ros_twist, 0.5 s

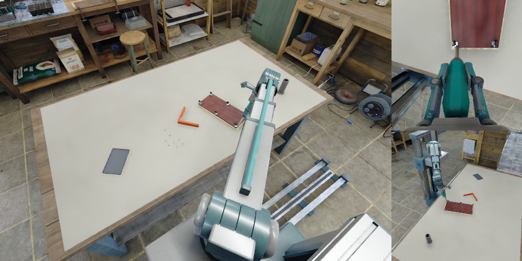R 464 -489 145, 13 19 -97, 27 -95 -15, 28. Base. Camera 18 130 902, 51 -33 -79, -54 -84 0

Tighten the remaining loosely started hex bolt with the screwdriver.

twist: {linear: {x: -0.020, y: -0.025, z: -0.008}, angular: {x: 0.21, y: -0.17, z: -0.01}}
gripper: {position: 0.000}
cmd_vel: {linear: {x: 0.000, y: 0.000}, angular: {z: 0.000}}
